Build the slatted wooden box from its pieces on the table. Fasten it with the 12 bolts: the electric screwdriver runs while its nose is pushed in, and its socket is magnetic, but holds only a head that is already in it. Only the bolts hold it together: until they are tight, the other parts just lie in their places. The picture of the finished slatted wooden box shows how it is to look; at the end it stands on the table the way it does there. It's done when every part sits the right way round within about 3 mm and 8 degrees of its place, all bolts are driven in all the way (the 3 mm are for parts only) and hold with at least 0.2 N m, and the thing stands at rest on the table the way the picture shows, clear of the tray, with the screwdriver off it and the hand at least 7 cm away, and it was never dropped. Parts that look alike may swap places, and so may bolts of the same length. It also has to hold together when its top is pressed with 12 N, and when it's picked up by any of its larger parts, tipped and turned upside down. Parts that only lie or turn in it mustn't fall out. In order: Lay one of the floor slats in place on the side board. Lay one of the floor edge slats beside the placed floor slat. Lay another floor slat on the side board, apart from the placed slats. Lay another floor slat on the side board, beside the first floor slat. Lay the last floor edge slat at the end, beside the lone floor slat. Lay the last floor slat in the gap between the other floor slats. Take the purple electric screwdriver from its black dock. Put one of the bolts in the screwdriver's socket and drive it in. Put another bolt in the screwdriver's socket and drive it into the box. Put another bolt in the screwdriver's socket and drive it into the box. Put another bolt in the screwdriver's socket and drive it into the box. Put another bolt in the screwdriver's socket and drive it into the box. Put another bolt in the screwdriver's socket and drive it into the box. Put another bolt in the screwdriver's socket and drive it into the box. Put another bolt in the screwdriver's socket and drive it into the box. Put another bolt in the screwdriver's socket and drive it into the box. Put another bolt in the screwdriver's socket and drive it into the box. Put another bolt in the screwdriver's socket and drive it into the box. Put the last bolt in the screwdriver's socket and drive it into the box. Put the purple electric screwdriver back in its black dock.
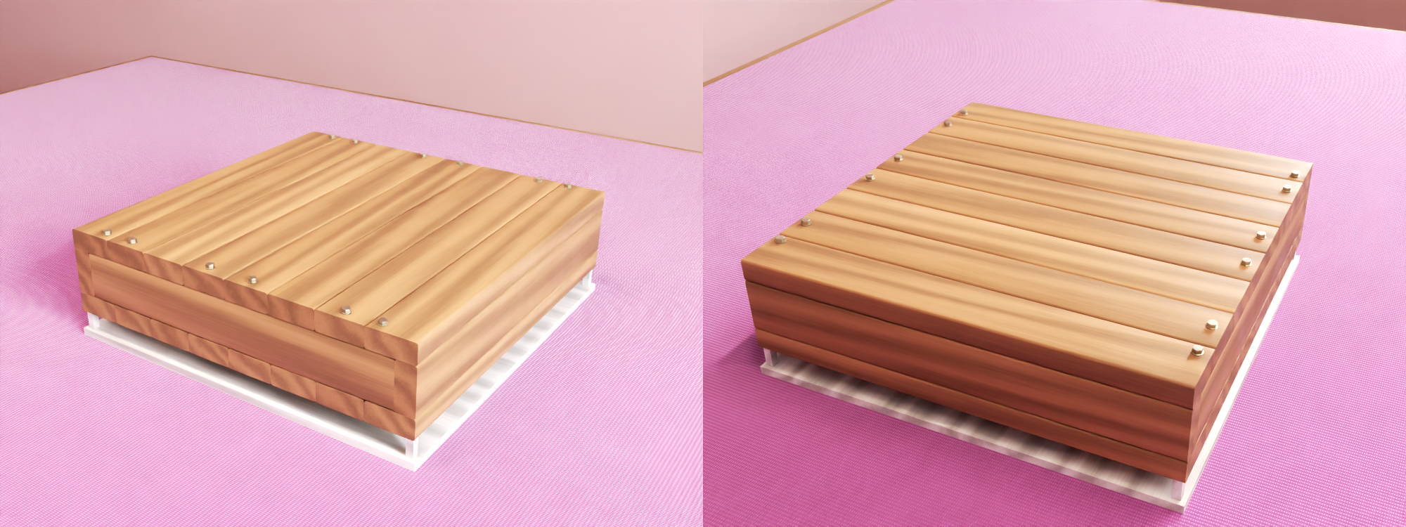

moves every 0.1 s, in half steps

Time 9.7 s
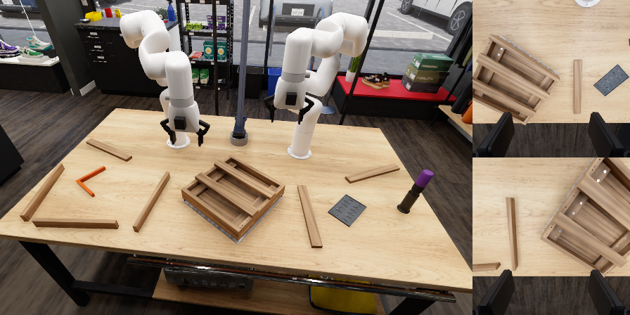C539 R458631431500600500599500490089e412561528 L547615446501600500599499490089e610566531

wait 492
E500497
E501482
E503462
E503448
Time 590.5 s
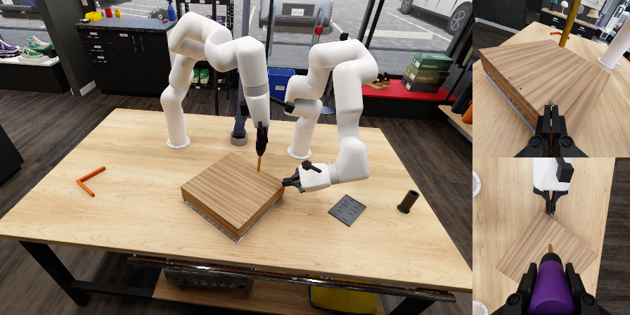C539 R524615422521598499495500400036e460571513 L548667422405531506497473596002e587566483

L395466517501462546500
L409474512500470534500
L424484506500480522500
L454492499499488512500
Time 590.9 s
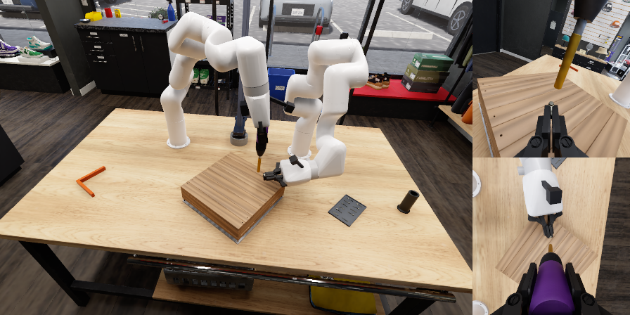C539 R524615422521598499495500400036e460571513 L531662423401510488486471595002e586565486

L466496500
L484502500
L492500499
hold
hold
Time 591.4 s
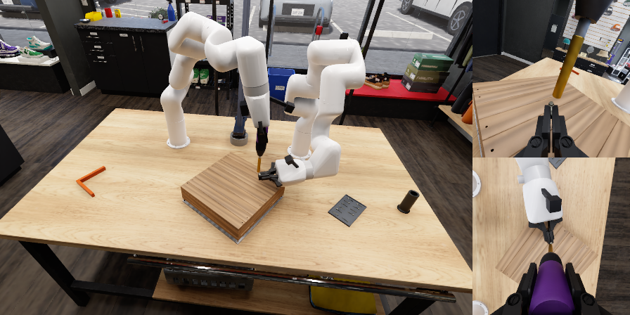C539 R524615422521598499495500400036e460571514 L528662423401509487485471595002e584565485

hold
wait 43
Re483494492
Re472490487
Re470488485
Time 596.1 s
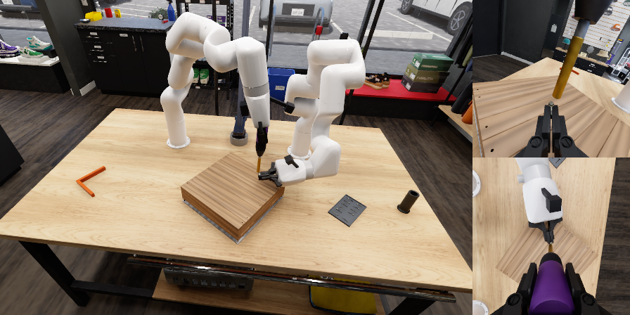C539 R524615421520598499495500400036e457570512 L528662423401509487485471595002e584565485

Re472490487
hold
R500496500
hold
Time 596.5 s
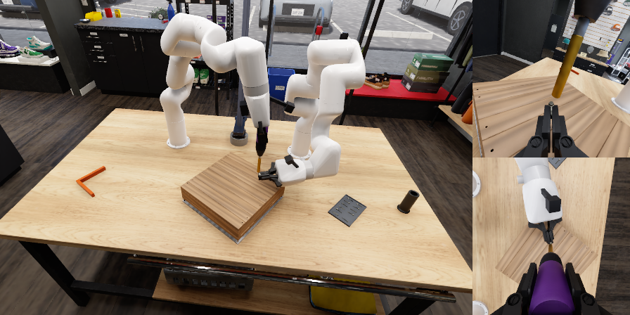C539 R524615421521598499495500400036e453569510 L528662423401509487485471595002e584565485

hold
hold
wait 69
R504502498
R508506497
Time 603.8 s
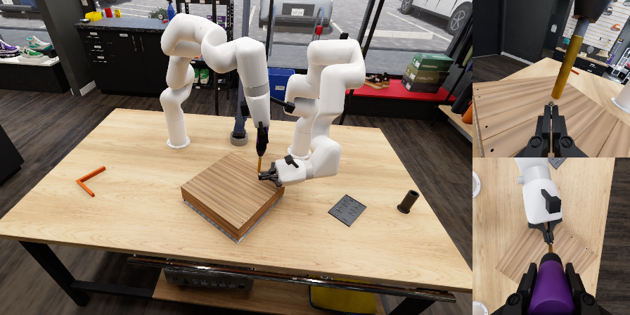C539 R524615421521598499495500400036e454569510 L528662423401509487485471595002e584565485

R508508497
R504504498
R500504498 L500498500
R498504500
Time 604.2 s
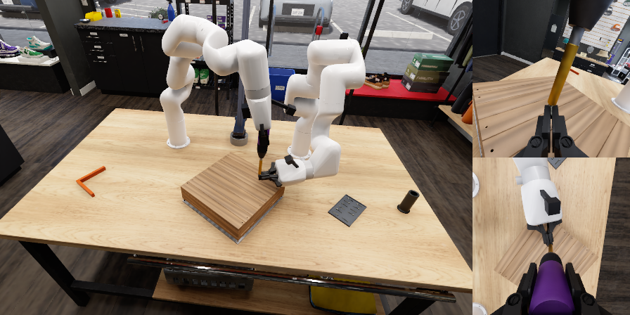C539 R525617421521598499495500400036e454569510 L528662423401509487485471595002e584565486

R500502500
R502502498
R502502496
R501502494 L500498500498500500500
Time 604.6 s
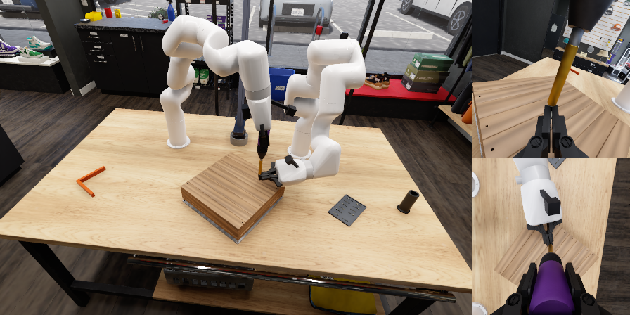C539 R526617421521598500495501400036e455570509 L528662423401509487485471595002e584565486

L500498498488500497500
L502498496473500495500
R500500498 L502498496465502494500
R500500500 L502496496463502494500
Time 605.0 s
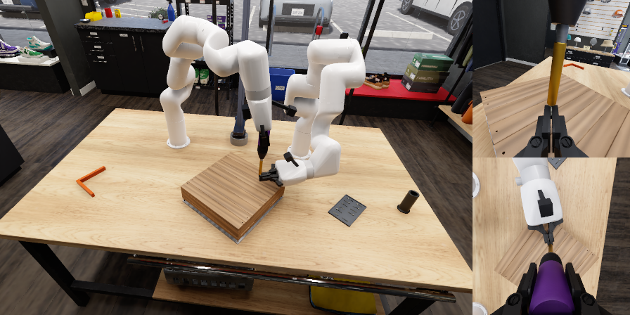C539 R526617420521598500495501400036e455570509 L528662422402511486485490598002e585565486

L500496496474500497500
hold
L500498502498500500500
hold
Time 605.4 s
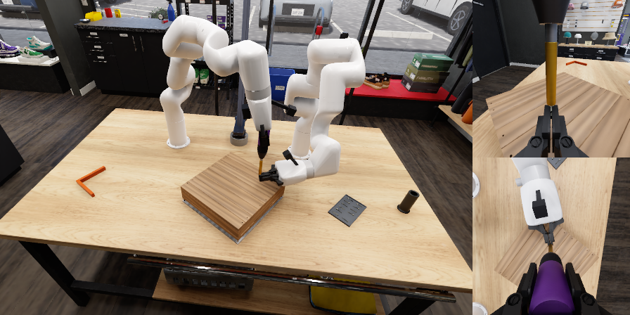C539 R526617421521598500495501400036e455570509 L528662422402511485484498599002e585565487

hold
hold
hold
hold
hold
hold
L500498500
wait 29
R500500500
R500500500498508500500
R500500500498522500500
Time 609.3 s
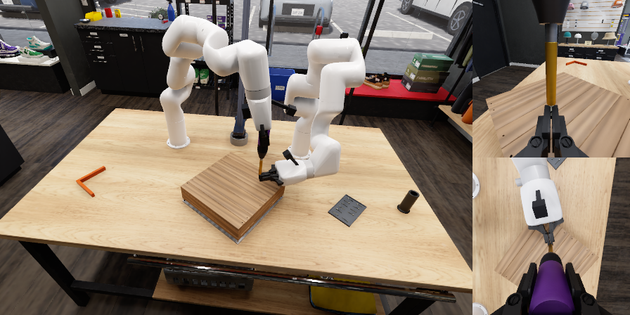C539 R526617421521598499493501400036e455570509 L528662422402511485484498599002e585564487

R500500500498534500500
R500500500498540502500
R500500500500540502500
R498500498500542502500
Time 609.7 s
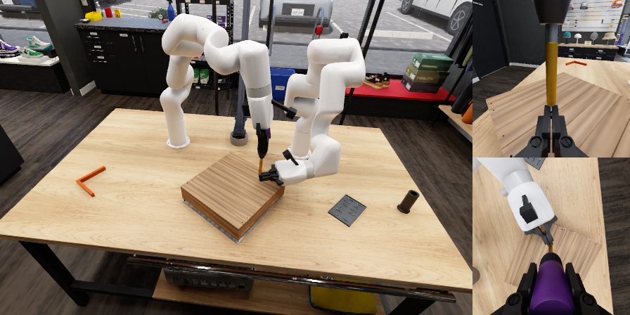C539 R526617421519598494471500404036e454569512 L528662422402511485485498599002e585564487

R496500498500534500500
hold
hold
R500500500
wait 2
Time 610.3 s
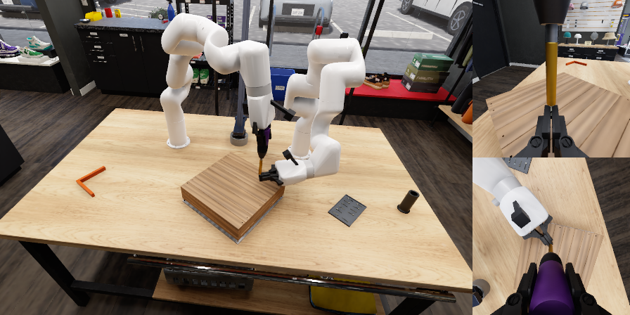C539 R525617420518598491454501411036e453568513 L528662422402511485485498599002e585564487

hold
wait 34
R500498500500506502500
R500500500500522502500
R500500500500534502500
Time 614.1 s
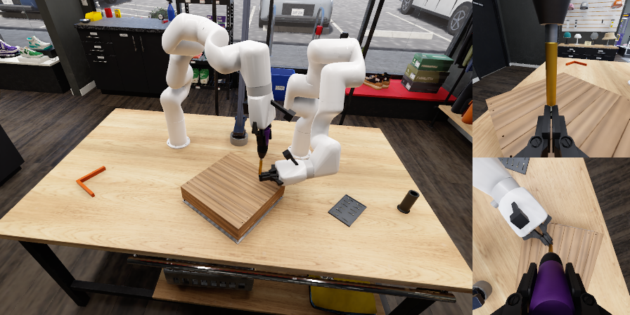C539 R526617420517598490448501414036e454568513 L528662422402511485485498599002e585564487

R500498500500540502500
R500496500500540502500
R500496500500540502500
R500496500500534502500
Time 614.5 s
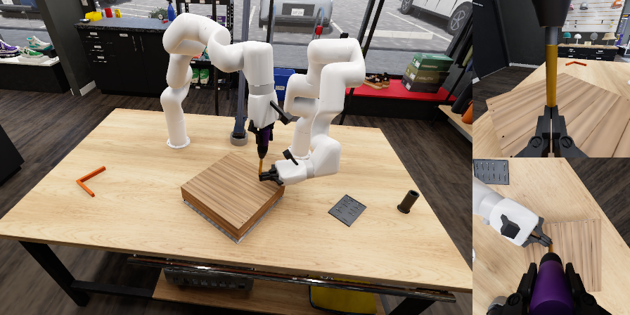C539 R526617420513598486426500433036e455568514 L528662422402510485485498599002e585564487

R500496500500518500500
hold
hold
hold
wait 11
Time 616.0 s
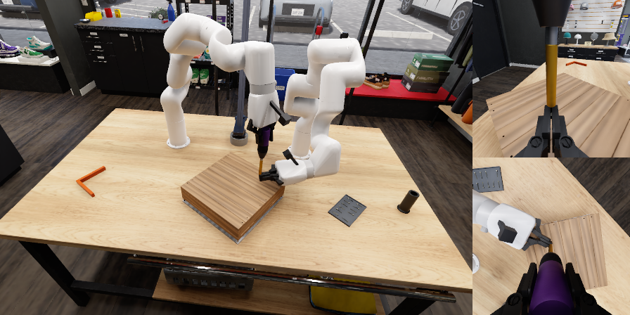C539 R526617420512598485421500439036e455568515 L528662422402510485484498599002e585564487

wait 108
L500502500500500500514
L500502500500500500510
hold
hold
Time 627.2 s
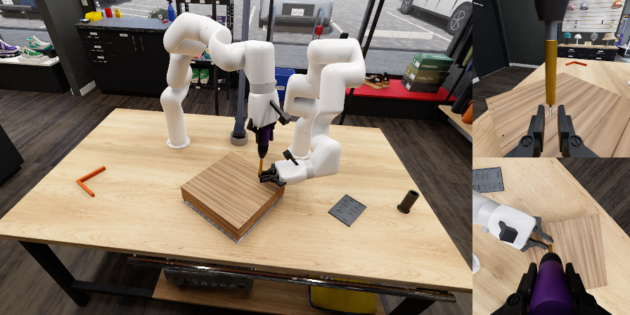C539 R526617420512598485421500439036e455568515 L528662422402510485484498599016e585565487

hold
hold
L502498500
L508498501
L518500502502500498493
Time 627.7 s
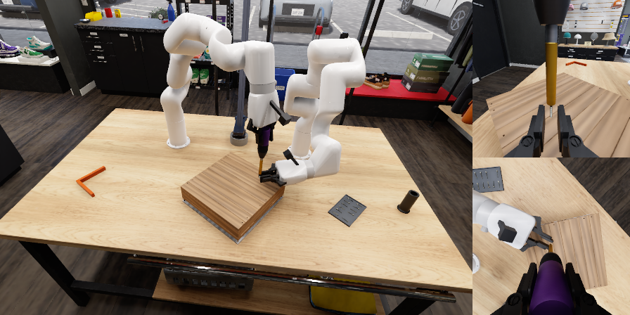C539 R526617420512598485421500439036e455568515 L528662422402510485485498599016e585564487

L532504503506500495500
R496498504 L546508497513498493500
R491500513 L562514494527494485500
R481502528500502500500 L569520489540492478500
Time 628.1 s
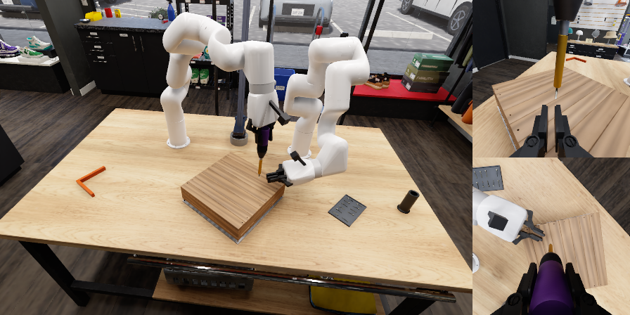C539 R525617421512598485421500439036e454567516 L538664422403518485482489598008e587564489

R469506547 L573526482553488472500
R457508567 L570530481561486469500
R451514586 L576528480565480467500
R448516598500498500500 L581524482563476465500
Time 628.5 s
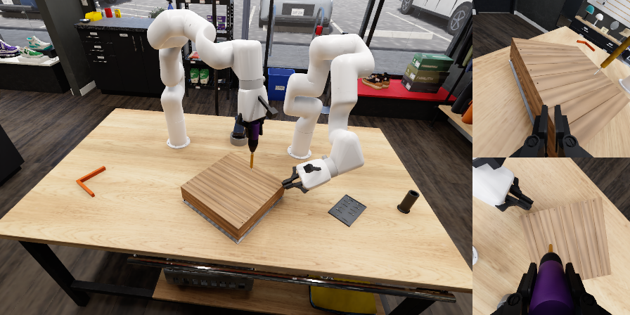C539 R516619434512598484420500440036e435561520 L553669418411543487467456583008e589562494

R447516608 L583524481563472463500
R447510604 L581526482559468464500
R443514605500500502500 L581530482559464464500
R444514598e395526511 L581530482554460462500
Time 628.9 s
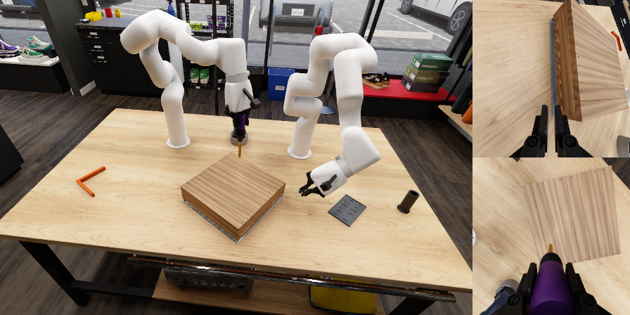C539 R505623456513598483421500439036e407562522 L570675414427568493438439549008e590562494

R447516590 L579528482550456463500
R454516577 L579526482548454461500
R464518556 L579524482544452459500
R474516539 L583524481540450458500
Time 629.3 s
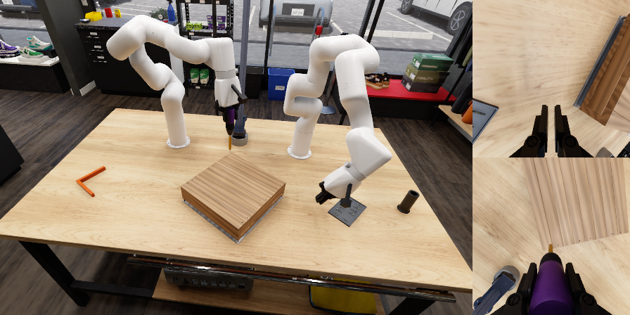C539 R496626471512598483421499439036e390568525 L585680411447585499416447509008e589563491

R488512521 L585526483536448456500e481512468
R495506509 L583528483534448456500
L575528482530450459500
L567532485524454463500
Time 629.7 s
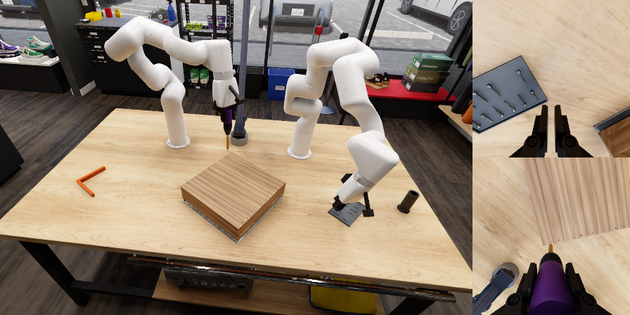C539 R494629475512598484420499439036e388569525 L605686407476597509410481461008e585566483

L549534489517464470500
L532534495512476479500
L516530496507488487500
L506522499
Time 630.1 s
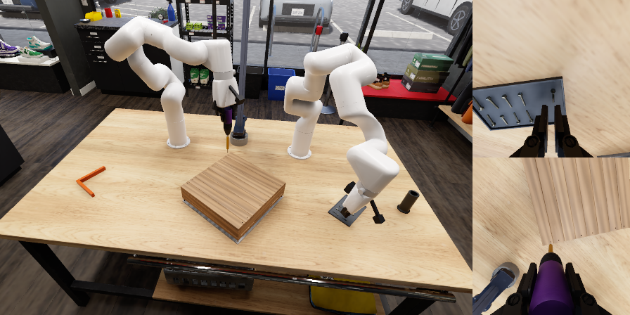C539 R494629474512598484420499439036e388569525 L612692405490598515417500444008e581571475

L502512498
L500506500
hold
hold
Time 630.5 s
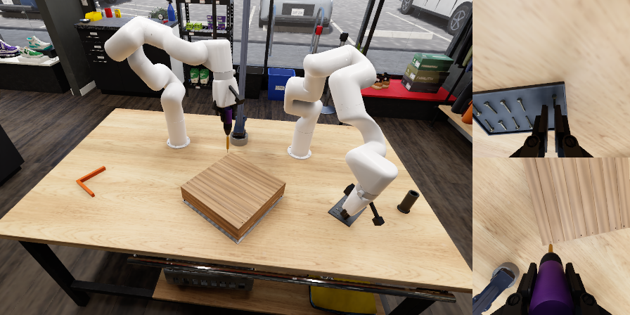C539 R494629474512598484420499439036e388569525 L612694405490598515417500444008e581571473

hold
hold
L500500500500498500500
hold
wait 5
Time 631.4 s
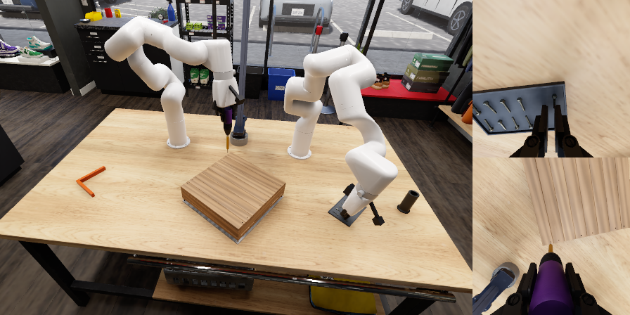C539 R494629474512598484420499439036e388569525 L612694405490598515418500443008e581571473

hold
hold
hold
hold
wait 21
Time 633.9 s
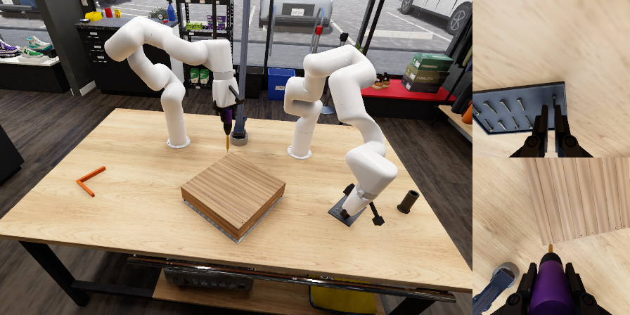C539 R494629474512598484420499439036e388569525 L612694405490598515418500443008e581571473

hold
hold
hold
hold
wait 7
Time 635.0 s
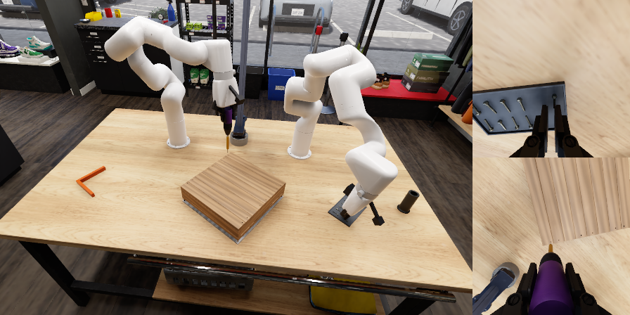C539 R494629474512598484420499439036e388569525 L612694405490598515418500443008e581571473

hold
hold
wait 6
R502500500
R502502498
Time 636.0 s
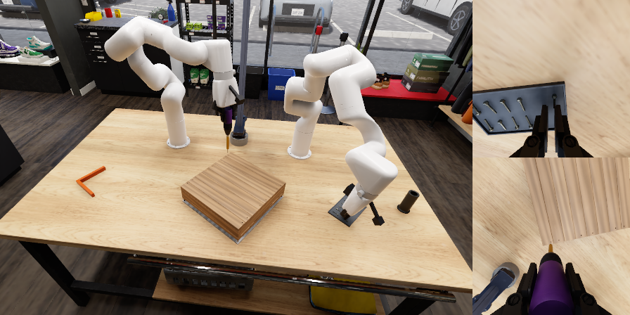C539 R494629474512598484420499439036e388569525 L612694405490598515418500443008e581571473

R502504498
R500508498
R498510498
R498512498
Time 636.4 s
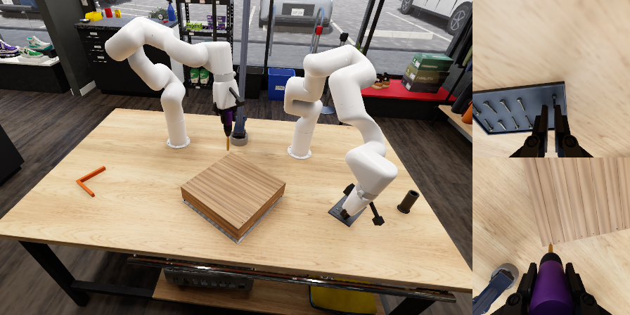C539 R494631474511598484420499439036e389569526 L612694405490598515418500443008e581571473

R500508500
R500506502e495502494
R498504500
R498506500
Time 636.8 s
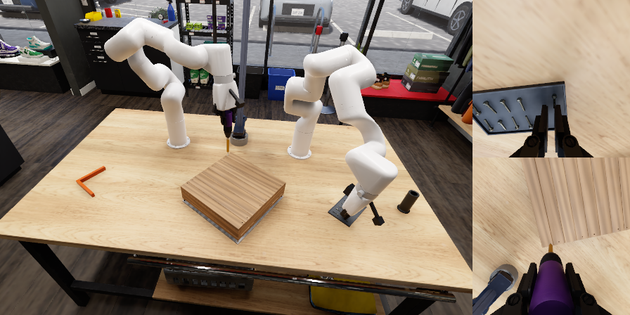C539 R494632474512598484421499439036e388569525 L612694405490598515418500443008e581571473

R498510500
R498514500
R498514500
R498514500
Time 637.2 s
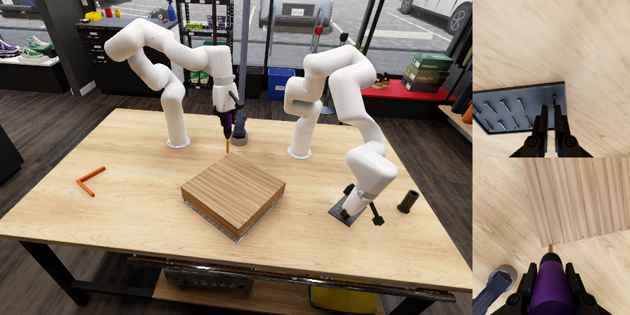C539 R494635474512598484421499439036e388569525 L612694405490598515418500443008e581571473

R500502498
R500500500
hold
hold
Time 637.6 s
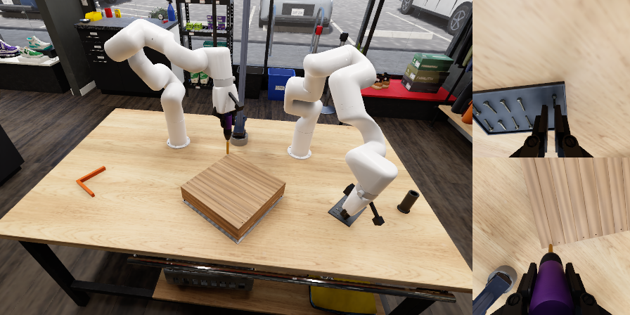C539 R494635474512598484420500439036e388569525 L612694405490598515418500443008e581571473

hold
hold
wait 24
L498500500
L498504498500498500500
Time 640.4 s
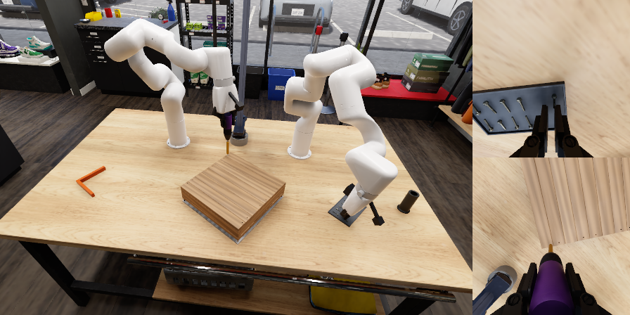C539 R494635474512598484420500439036e388569525 L612694405490598515418500443008e581571473

L498508498
L498510498500498500500
L500506498
L500504498
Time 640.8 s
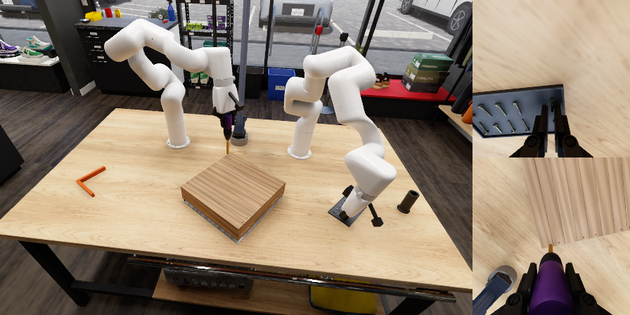C539 R494635474512598484420500439036e388569525 L612696405490598515419500442008e581572472

L502502500
R500498500 L502502500
L504502502
L504502502
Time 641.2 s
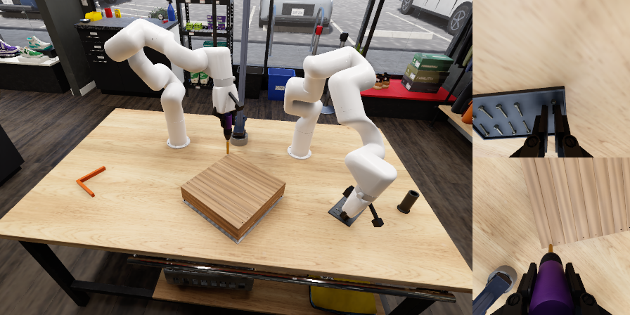C539 R494635474512598484420500439036e388569525 L612696405490598515419500442008e581572472

L502504502
L502506502
L502506500
L502506500
L500506500
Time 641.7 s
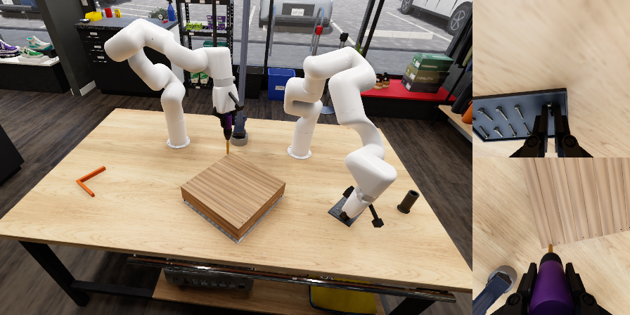C539 R494635474512598484420500439036e388569525 L613697405490598514419500442008e581573471

L500500500
hold
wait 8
L500500500500500500492
R500504500
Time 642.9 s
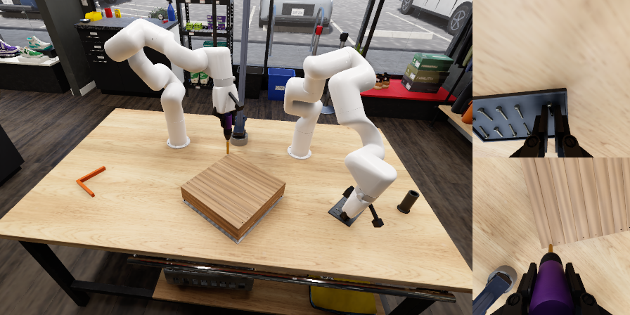C539 R494635474512598484420500439036e388569525 L613697405490598515419500442008e581573471

R498510500
R498514500
R498512500
R498518502
